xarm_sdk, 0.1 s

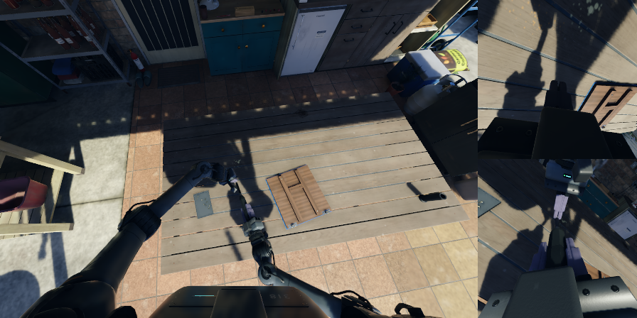R 275 -36 152, 89 30 -36, 46 -58 67, 29. L 439 25 99, 8 -37 -93, 42 -83 37, 2. Base. Head 0 69. Camera 216 0 1002, 36 0 -93, 0 -100 0
right.set_servo_cartesian([274.7, -35.7, 151.9, 118.1, -40.9, 89.4])
right.set_gripper_position(262)
left.set_servo_cartesian([439.0, 25.5, 99.2, 158.4, 4.9, 25.1])
left.set_gripper_position(16)
base.move(0.0, 0.0, 0.0)
head.move(0.1, 68.7)

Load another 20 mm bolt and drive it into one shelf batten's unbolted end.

right.set_servo_cartesian([274.7, -35.7, 152.5, 117.8, -41.0, 89.6])
right.set_gripper_position(0)
left.set_servo_cartesian([438.4, 25.4, 99.1, 158.4, 4.9, 25.1])
left.set_gripper_position(0)
base.move(0.0, -0.1, 0.0)
